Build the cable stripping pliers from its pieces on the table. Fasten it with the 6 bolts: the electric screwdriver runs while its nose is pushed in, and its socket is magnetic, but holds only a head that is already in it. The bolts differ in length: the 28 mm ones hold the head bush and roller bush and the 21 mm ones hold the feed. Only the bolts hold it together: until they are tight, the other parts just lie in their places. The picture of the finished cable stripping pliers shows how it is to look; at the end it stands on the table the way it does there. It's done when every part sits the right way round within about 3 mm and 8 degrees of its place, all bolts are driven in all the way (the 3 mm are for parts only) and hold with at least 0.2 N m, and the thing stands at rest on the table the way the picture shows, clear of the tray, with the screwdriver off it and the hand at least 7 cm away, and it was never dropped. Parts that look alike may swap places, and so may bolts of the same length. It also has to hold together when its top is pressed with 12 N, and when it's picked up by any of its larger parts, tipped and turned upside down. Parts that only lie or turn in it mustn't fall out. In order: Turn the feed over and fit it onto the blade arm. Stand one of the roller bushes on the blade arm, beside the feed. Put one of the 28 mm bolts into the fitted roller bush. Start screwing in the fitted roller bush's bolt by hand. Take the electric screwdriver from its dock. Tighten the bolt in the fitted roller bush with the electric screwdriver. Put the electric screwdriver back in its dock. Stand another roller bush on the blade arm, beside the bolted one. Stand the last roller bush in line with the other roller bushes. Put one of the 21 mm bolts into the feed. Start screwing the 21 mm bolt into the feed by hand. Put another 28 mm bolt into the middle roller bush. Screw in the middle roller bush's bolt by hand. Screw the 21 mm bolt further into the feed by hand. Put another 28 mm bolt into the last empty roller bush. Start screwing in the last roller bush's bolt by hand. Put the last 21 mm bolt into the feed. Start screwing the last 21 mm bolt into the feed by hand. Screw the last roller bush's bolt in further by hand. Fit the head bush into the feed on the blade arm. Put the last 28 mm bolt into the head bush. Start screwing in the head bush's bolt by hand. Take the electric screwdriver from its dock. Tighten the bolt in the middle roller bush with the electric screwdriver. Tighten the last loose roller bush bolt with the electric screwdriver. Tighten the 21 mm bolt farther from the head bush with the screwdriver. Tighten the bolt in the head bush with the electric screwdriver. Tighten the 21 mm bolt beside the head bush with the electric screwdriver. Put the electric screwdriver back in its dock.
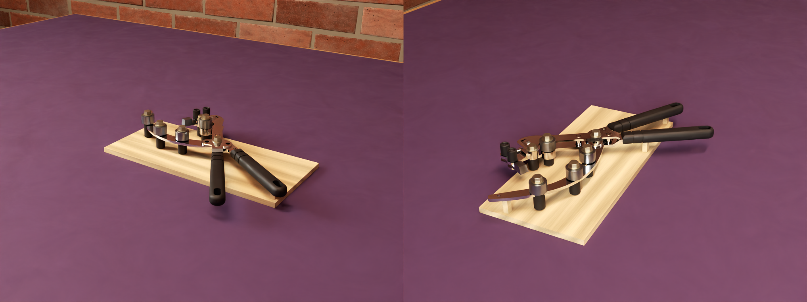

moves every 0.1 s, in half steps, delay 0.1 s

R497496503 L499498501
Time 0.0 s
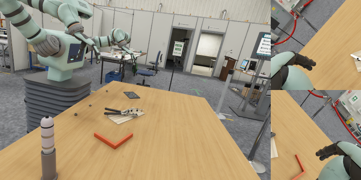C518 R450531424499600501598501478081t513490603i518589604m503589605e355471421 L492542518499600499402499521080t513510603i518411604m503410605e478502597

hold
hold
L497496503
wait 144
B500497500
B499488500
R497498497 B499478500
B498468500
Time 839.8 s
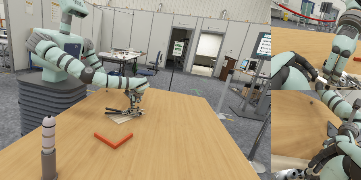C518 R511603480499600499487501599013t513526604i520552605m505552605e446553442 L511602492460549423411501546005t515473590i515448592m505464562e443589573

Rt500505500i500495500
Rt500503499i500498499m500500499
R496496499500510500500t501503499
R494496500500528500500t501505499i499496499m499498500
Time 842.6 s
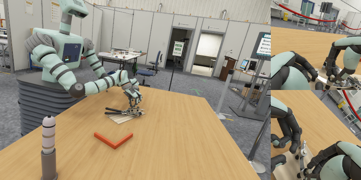C518 R509603479499600501589501454008t512528605i520550606m505548604e432575442 L511602492460549423411501546005t515473590i515448592m505464562e443589573

R497496500
hold
Rm500501501
Ri500500499m500501501
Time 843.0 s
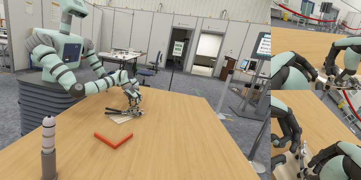C518 R509603479499600501589501454013t513526605i520553606m505551605e432575442 L511602492460549423411501546005t515473590i515448592m505464562e443589573

R499496499500484500500
R499496499500462500500m500501500
R499498499500438500500
R499498499501418501500
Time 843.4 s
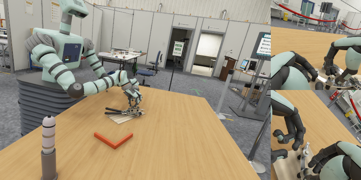C518 R509603479499600500598501480014t513526605i520553605m505552605e432573435 L511602493460549423411501546005t515473590i515448592m505464562e443589573

R497496497501408501500
R497496497503404500500
R499496499503404500500i500499500
R501494499503406500500
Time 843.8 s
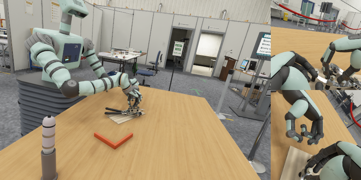C518 R510604479498600499587502549014t513526605i520553605m505552605e431566424 L511602492460549423411501546005t515473590i515448592m505464562e443589573

R501494499503406500500
R500496500501406501500
R500496500501406501500
R499496501503406500500
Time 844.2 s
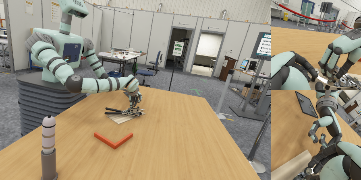C518 R511604479498600498541502591014t513526605i520552605m505552605e436561426 L511602492460549423411501546005t515473590i515448592m505464562e443589573

R497496503501422499500
R499496501500444500500
R497494500499468501500
R496496502497488500500
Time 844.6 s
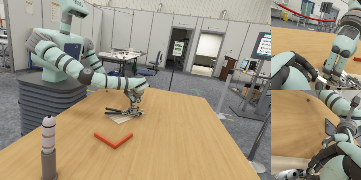C518 R511604480499600499489500599014t513526605i520552605m505553605e446553441 L512602492460549423411501546005t515473590i515448592m505464562e443589573

R496496499499498499500
R496496499t500502500i500498500m500498500
Rt500506500i500495500m500495500
Rm500495500
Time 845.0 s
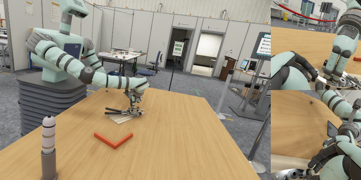C518 R511603480499600499487501599010t513528605i520550605m506551605e446553441 L511602492460549423411501546005t515473590i515448592m505464562e443589573

Rt500504499i499498499m500498499
Rt500504498i499499499m500498498
R496496502500516500500t500505499i499498500m500497499
R496496502500538500500t500505499
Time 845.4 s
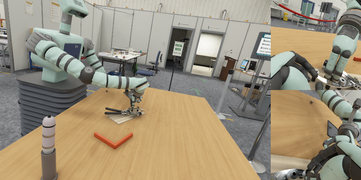C518 R511603480499600499493501600005t513531604i520548605m506549605e445554439 L511602493460549423411501546005t515473590i515448592m505464562e443589573

R496498499500562500500
R497498497500582500500i500498499
R496498499501592499500
R494498500501594499500
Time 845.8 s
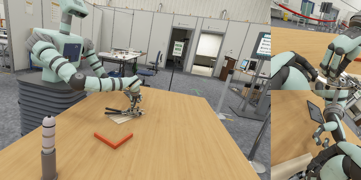C518 R511603479498600499549502587004t513531605i520546605m506549606e436560425 L511602492460549423411501546005t515473590i515448592m505464562e443589573

R496498502501594499500t500504499e474520476
R497498503500594500500
R497498503500594500500
R496498502500596497500t501503499
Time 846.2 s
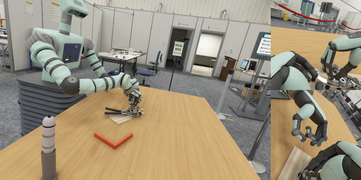C518 R510603479497600500594502534004t513531604i520545604m506550606e432564423 L511602492460549423411501546005t515473590i515448592m505464562e443589573

R499498501499596499500
R499498501499594499500
R499498501499578499500t500503499m499496498
R499498501497558500500
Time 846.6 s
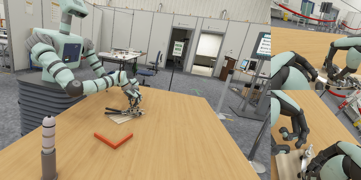C518 R509603479499600502595502468003t514531604i520546605m506549606e434570435 L511602492460549423411501546005t515473590i515448592m505464562e443589573

R499498501497534500500
hold
hold
hold
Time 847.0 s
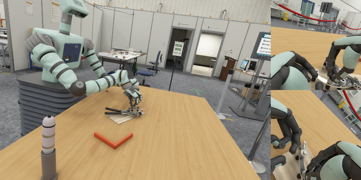C518 R509603479499600502589501454003t514532604i520546604m505548605e434571440 L511602492460549423411501546005t515473590i515448592m505464562e443589573

R499498499500502500500
Rt499502499m500498499
Rt500501500m500499500
R497498500t500499500i500501500m500501500
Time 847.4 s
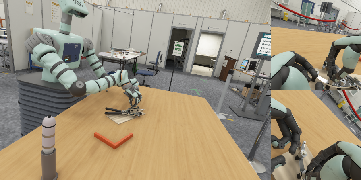C518 R509603479499600502588502453003t513531604i520546604m505548605e434571440 L511602492460549423411501546005t515473590i515448592m505464562e443589573

Rt500498500i500502500m500502500
Rt500498500i500503500m500502500
Rt500497500i500503500m500503500
hold
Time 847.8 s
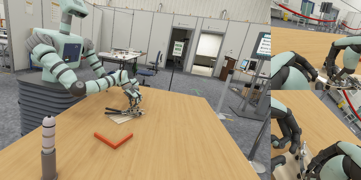C518 R509603479499600502588502453008t513529604i520548604m505551605e434572440 L511602492460549423411501546005t515473590i515448592m505464562e443589573

Ri500502500
R497496500500494500500t500499500i500502501
R499496499500478500500i500502501
R499498499500456500500t499499500i500502501
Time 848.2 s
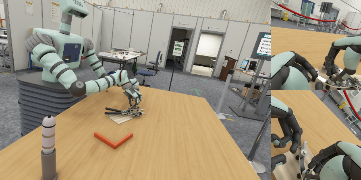C518 R509603479499600501592502460012t513528604i520551605m505553605e434571438 L511602493460549423411501546005t515473590i515448592m505464562e443589573

R499498499500432500500
R497496497500414500500
R497496497501406501500
R499496499503404500500
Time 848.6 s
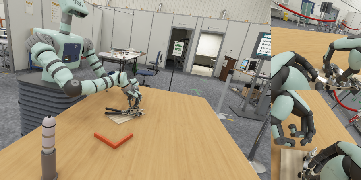C518 R510604479498600499598502520013t513527604i520552606m505553605e432566425 L511602492460549423411501546005t515473590i515448592m505464562e443589573

R499496499503406500500
R500494500503406500500
R500494500503406500500
R500496500501406501500
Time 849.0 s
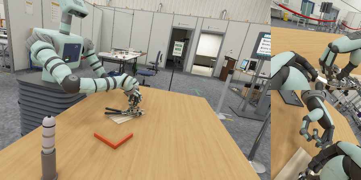C518 R510603479499600499560502580013t513527604i520552606m505553605e435560423 L511602492460549423411501546005t515473590i515448592m505464562e443589573

R500496500501406501500
R499494501503410500500
R496496502501426499500
R494496503500448500500
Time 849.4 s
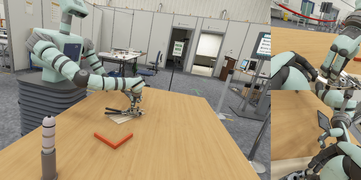C518 R511604480500600500499500600013t513527604i520552606m505553605e444554436 L512602492460549423411501546005t515473590i515448592m505464562e443589573

R496496502499474501500
hold
hold
Rt500503500i500496500m500497500
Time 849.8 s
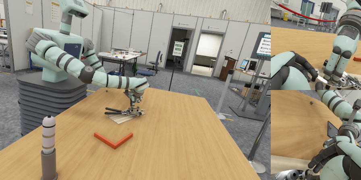C518 R511603480499600499487501599013t513527604i520552606m505553605e446552440 L511602492460549423411501546005t515473590i515448592m505464562e443589573

Rt500505500i500495500m500495500
hold
Rt500503499i500497499m500498499
R497496500500504500500t500503499
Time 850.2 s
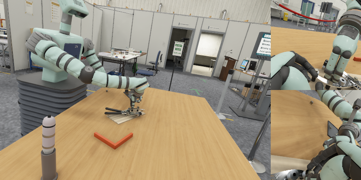C518 R511603480499600499487501599006t513530605i520548606m505549605e446552440 L511602492460549423411501546005t515473590i515448592m505464562e443589573

R497496500500522500500t500505499i500497499m500498499
R497496500499544499500
R496498499499568499500
R496498499500586500500
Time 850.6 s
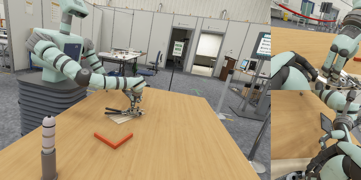C518 R511603480499600498520503598004t512531604i520546605m505549605e441556430 L511602492460549423411501546005t515473590i515448592m505464562e443589573

R496498499501594499500
R496498502501594499500e469518460
R497498503501594499500t501503499
R499498501501594499500
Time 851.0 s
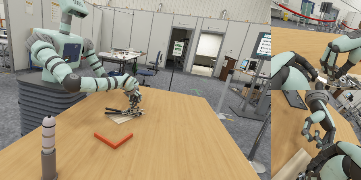C518 R510603479498600499580502560004t512531605i520546605m505549605e434560421 L511602492460549423411501546005t515473590i515448592m505464562e443589573

R499498501501594499500
R497500503500594500500m500498499
R497498503499594499500
R499498501497590500500
